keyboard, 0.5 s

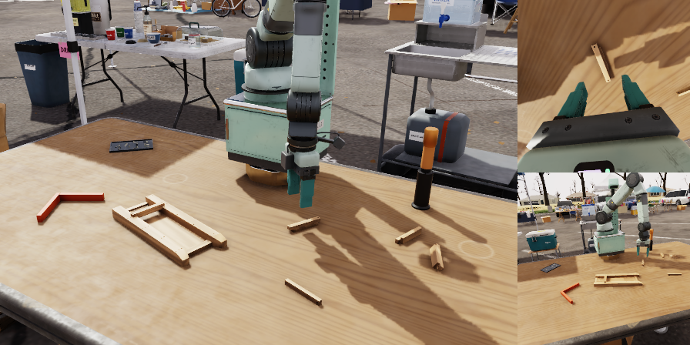R 97 525 1060, -1 100 0, 33 0 -94, 64. Camera 616, 0 40 92, 100 0 0

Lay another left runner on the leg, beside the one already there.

> d23 f14 w8 q10
